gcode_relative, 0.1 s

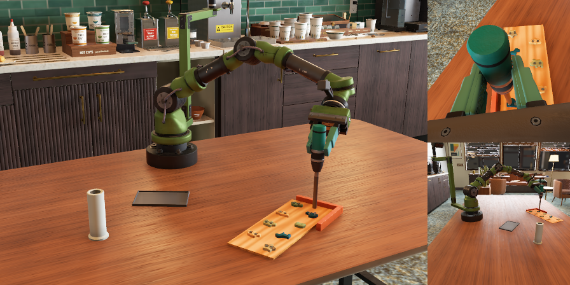R 515 -307 190, -15 -83 -54, -98 17 1, 33. Camera 664 -1599 605, -29 91 -30, 95 31 0

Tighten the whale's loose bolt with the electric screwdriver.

G91 G1 X0.1 Y0.0 Z-1.5 A0.0 B0.0 C0.0 S0.0
